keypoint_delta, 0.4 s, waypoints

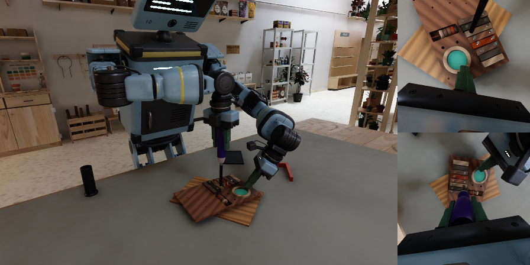R 67 278 705, 1 100 2, 77 0 -64, 34. L 162 429 693, -53 85 6, 12 1 99, 0. Base. Camera 472, -1 31 95, 100 3 0

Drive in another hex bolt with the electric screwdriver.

R501504499510499492489499510 L500508501501501507500502498 B500500500
